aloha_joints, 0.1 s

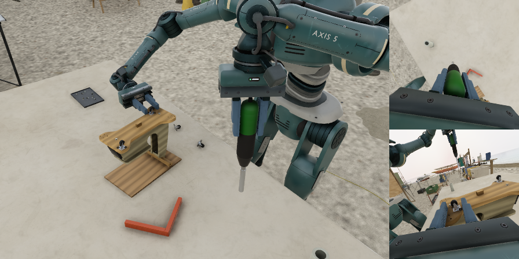R joints 50 56 -79 69 -9 77 -117, 453 -223 196, -1 100 -4, 100 1 -3, 34. L joints 111 43 -92 86 96 -105 97, 510 264 424, 7 12 -99, 82 -58 -1, 34. Torso joints 453. Base. Camera 896 612 800, -48 -64 -60, -80 60 0
[1.939, 0.757, -1.599, 1.503, 1.683, -1.837, 1.690, 0.31, 0.876, 0.984, -1.374, 1.211, -0.156, 1.346, -2.035, 0.31, 0.453, 0.000, 0.000, 0.000]

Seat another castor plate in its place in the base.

[1.941, 0.757, -1.597, 1.503, 1.684, -1.839, 1.691, 0.00, 0.967, 1.046, -1.433, 1.315, -0.259, 1.236, -1.821, 0.31, 0.454, 0.000, 0.000, 0.000]
